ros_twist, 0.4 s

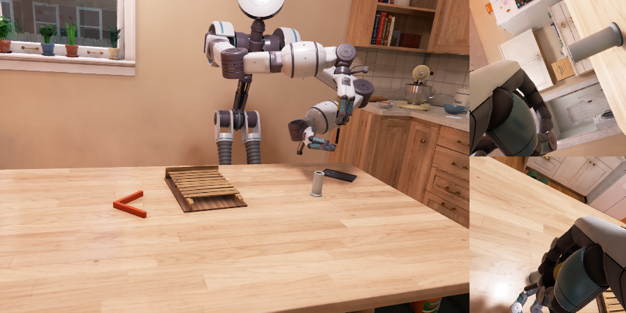R 781 140 292, -15 0 -99, 92 -37 -14, 19, tips 22 39 153, 34 77 154, 9 80 154. L 783 135 168, 77 64 -7, -64 75 -18, 0, tips 25 -49 133, 28 -65 135, 9 -56 79. Base. Camera 2050 -702 539, -91 30 -29, 29 96 8

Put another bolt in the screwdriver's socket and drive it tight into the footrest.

right_twist: {linear: {x: -0.007, y: -0.004, z: -0.020}, angular: {x: 0.01, y: 0.02, z: -0.47}}
right_gripper: {position: 0.004}
right_thumb: {thumb_x: 0.000, thumb_y: 0.000, thumb_z: 0.000}
right_index: {index_x: 0.000, index_y: 0.000, index_z: 0.000}
right_middle: {middle_x: 0.000, middle_y: 0.000, middle_z: 0.000}
left_twist: {linear: {x: 0.000, y: 0.000, z: 0.000}, angular: {x: 0.00, y: 0.00, z: 0.00}}
left_gripper: {position: 0.000}
left_thumb: {thumb_x: 0.000, thumb_y: 0.000, thumb_z: 0.000}
left_index: {index_x: 0.000, index_y: 0.000, index_z: 0.000}
left_middle: {middle_x: 0.000, middle_y: 0.000, middle_z: 0.000}
cmd_vel: {linear: {x: 0.000, y: 0.000}, angular: {z: 0.000}}
